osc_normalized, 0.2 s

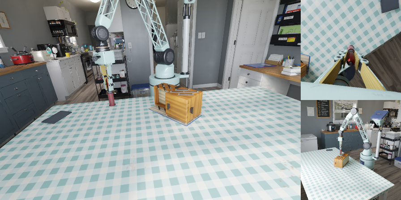R 347 -457 141, 0 -1 -100, -70 -71 0, 27. Base. Camera 1327 -249 430, -92 7 -39, 10 99 -6

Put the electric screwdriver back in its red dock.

[0.000, 0.000, 0.000, 0.000, 0.000, 0.000, 0.99, 0.000, 0.000, 0.000]
